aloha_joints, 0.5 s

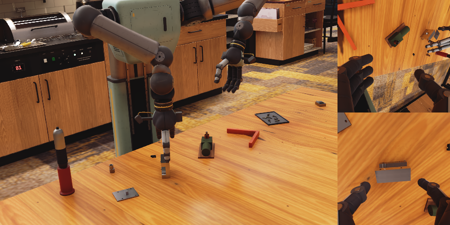R joints 103 28 -127 79 -62 17 -9, 615 -235 85, 0 0 -100, -87 49 0, 85, tips 0 -52 145, 23 102 129, 0 51 147, -23 102 129. L joints 119 60 -123 129 -40 10 -94, 461 125 216, 15 -56 -82, 21 -79 58, 74, tips 0 47 145, 23 -45 147, 0 -45 147, -23 -45 146. Torso joints 704. Base. Camera 1766 -872 660, -82 47 -32, 51 86 -6
[2.076, 1.049, -2.151, 2.253, -0.699, 0.179, -1.644, 0.58, 0.000, 0.047, 0.145, 0.023, -0.045, 0.147, 0.000, -0.045, 0.147, -0.023, -0.045, 0.146, 1.796, 0.480, -2.210, 1.371, -1.076, 0.295, -0.163, 0.67, 0.000, -0.052, 0.145, 0.023, 0.102, 0.129, 0.000, 0.051, 0.147, -0.023, 0.102, 0.129, 0.704, 0.000, 0.000, 0.000]

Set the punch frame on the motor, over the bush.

[2.087, 1.051, -2.145, 2.255, -0.707, 0.189, -1.636, 0.59, 0.000, 0.047, 0.145, 0.023, -0.045, 0.147, 0.000, -0.045, 0.147, -0.023, -0.045, 0.147, 1.719, 0.483, -2.181, 1.340, -1.062, 0.245, -0.183, 0.68, 0.000, -0.052, 0.145, 0.023, 0.102, 0.129, 0.000, 0.051, 0.147, -0.023, 0.102, 0.130, 0.699, 0.000, 0.000, -0.001]
